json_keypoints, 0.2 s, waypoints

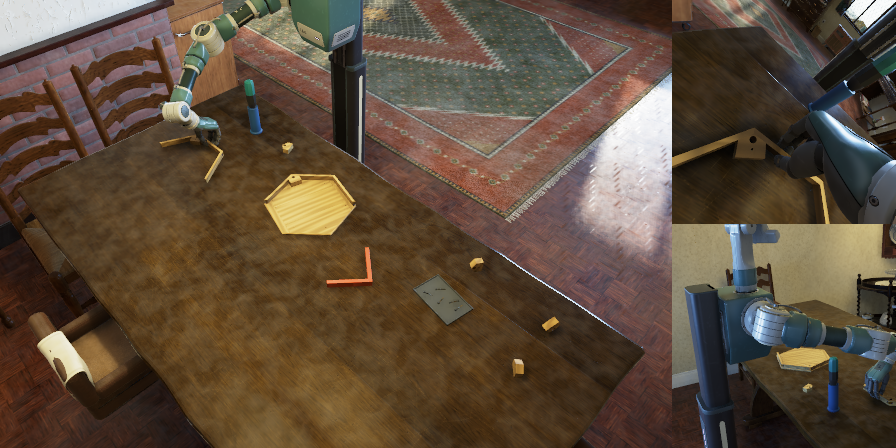R 537 -105 786, 1 -1 -100, -99 -12 -1, 3, tips 15 38 125, 20 57 125, 4 56 125, -13 54 122, -28 53 109. Base. Camera 1265 1405 2011, -46 -51 -72, -73 69 -2
{"arm": {"points": [536.2, -104.2, 906.1, 548.6, -103.5, 786.2, 525.6, -106.2, 786.0], "thumb": [14.8, 38.0, 124.6], "index": [20.5, 56.5, 125.1], "middle": [3.8, 55.9, 124.7], "ring": [-13.0, 54.0, 122.0], "little": [-27.5, 53.3, 109.3]}, "base": [0.0, 0.0, 0.000]}

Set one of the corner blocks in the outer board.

{"arm": {"points": [534.4, -98.1, 945.4, 545.3, -97.5, 825.5, 525.5, -99.9, 825.3], "thumb": [14.8, 52.2, 119.5], "index": [20.1, 47.0, 121.4], "middle": [4.0, 52.9, 123.3], "ring": [-12.5, 52.0, 120.9], "little": [-28.0, 53.8, 109.3]}, "base": [0.0, 0.1, 0.000]}
